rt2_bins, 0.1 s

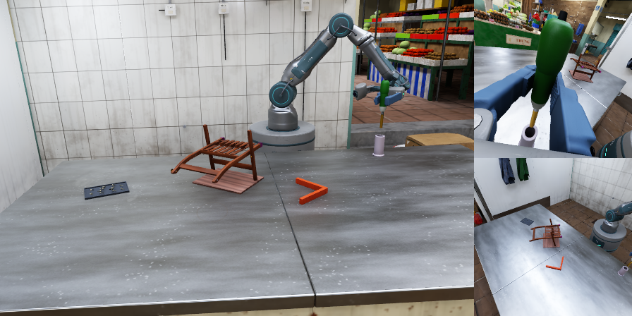R 393 337 238, 74 -66 -12, -66 -75 0, 25. Base. Camera 1919 -303 534, -95 3 -32, 5 100 -3

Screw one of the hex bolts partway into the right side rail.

0 128 128 128 128 128 128 255 128 127 128
